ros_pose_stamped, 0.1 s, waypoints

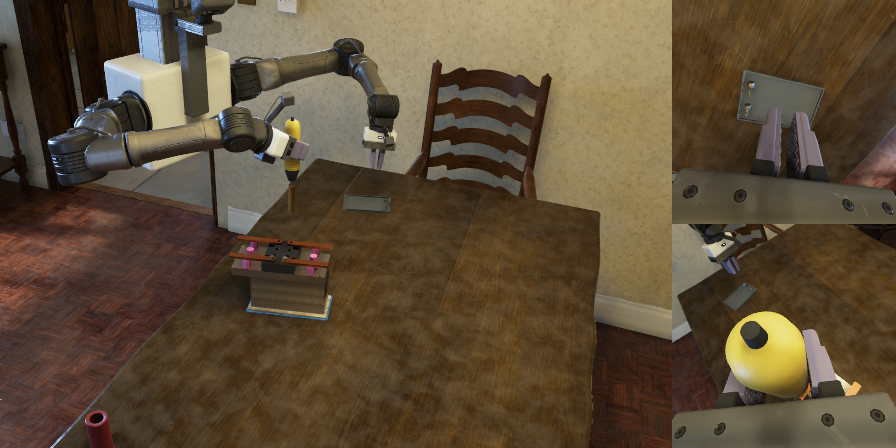R 559 -91 405, 15 87 -47, 98 -17 0, 35. L 445 388 162, 6 -19 -98, -77 -63 8, 10. Base. Camera 1515 -1132 1046, -54 67 -51, 77 64 4
right_pose: {position: {x: 0.5591, y: -0.0907, z: 0.4045}, orientation: {x: -0.656, y: -0.552, z: -0.395, w: 0.330}}
right_gripper: {position: 0.0353}
left_pose: {position: {x: 0.4448, y: 0.3884, z: 0.1616}, orientation: {x: 0.901, y: -0.422, z: 0.065, w: 0.072}}
left_gripper: {position: 0.0098}
base: {forward: 0.0000, left: 0.0000, turn_left: 0.000}

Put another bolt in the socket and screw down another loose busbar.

right_pose: {position: {x: 0.5589, y: -0.0910, z: 0.4054}, orientation: {x: -0.656, y: -0.552, z: -0.395, w: 0.330}}
right_gripper: {position: 0.0204}
left_pose: {position: {x: 0.4366, y: 0.4383, z: 0.1052}, orientation: {x: 0.893, y: -0.445, z: -0.002, w: -0.065}}
base: {forward: 0.0001, left: 0.0001, turn_left: 0.000}
